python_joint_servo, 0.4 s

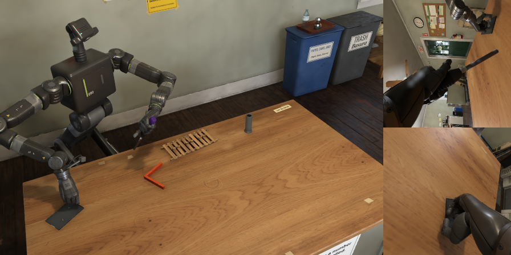R joints 71 87 -98 111 55 -52 64, 354 -454 784, -25 11 -96, 87 -41 -27, 3, tips 18 34 107, 18 60 108, 6 43 74, -10 40 66, -21 39 59. L joints 71 20 -67 87 -101 27 118, 578 -117 1028, 70 -44 -56, 28 89 -35, 0, tips 65 -96 79, 21 -29 73, 5 -27 63, -11 -25 57, -29 -45 74. Torso joints 281. Base. Camera 1502 -984 2001, -50 63 -59, 81 59 -5
right.servo_j([1.244, 1.518, -1.717, 1.940, 0.958, -0.903, 1.121])
right.gripper.move(0.003)
right.move_thumb(0.018, 0.034, 0.107)
right.move_index(0.018, 0.060, 0.108)
right.move_middle(0.006, 0.043, 0.074)
right.move_ring(-0.010, 0.040, 0.066)
right.move_little(-0.021, 0.039, 0.059)
left.servo_j([1.239, 0.341, -1.172, 1.523, -1.756, 0.475, 2.064])
left.gripper.move(0.000)
left.move_thumb(0.065, -0.096, 0.079)
left.move_index(0.021, -0.029, 0.073)
left.move_middle(0.005, -0.027, 0.063)
left.move_ring(-0.011, -0.025, 0.057)
left.move_little(-0.029, -0.045, 0.074)
torso.move(0.281)
base.move(0.000, 0.000, 0.000)

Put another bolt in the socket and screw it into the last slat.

right.servo_j([1.176, 1.592, -1.749, 1.998, 0.600, -0.902, 1.576])
right.move_thumb(0.018, 0.034, 0.106)
left.servo_j([1.242, 0.341, -1.172, 1.522, -1.755, 0.480, 2.068])
left.move_thumb(0.064, -0.096, 0.080)
left.move_index(0.022, -0.029, 0.069)
left.move_middle(0.005, -0.028, 0.061)
left.move_ring(-0.011, -0.026, 0.054)
